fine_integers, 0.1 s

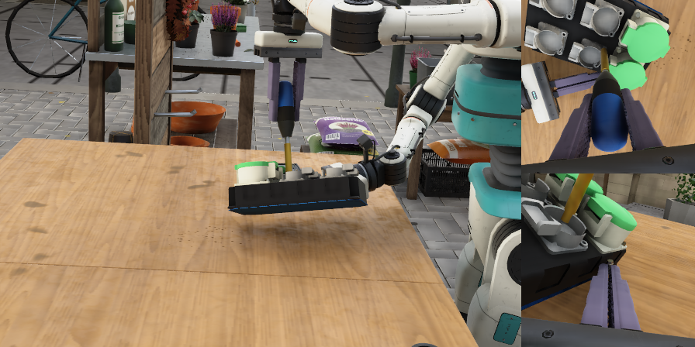R 471 62 813, 86 47 -22, 48 -88 1, 3. L 483 68 997, -1 4 -100, 90 43 1, 36. Base. Camera 337 1789 1363, 10 -96 -27, -99 -12 6
47063,6168,81319,-21691,-5699,-17385,264,48303,6809,99659,-16617,-26339,-418,3579,0,0,0

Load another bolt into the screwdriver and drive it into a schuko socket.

46919,6989,82496,-21227,-5698,-17535,0,48258,6439,99484,-16817,-26568,2,34,-16,0,0
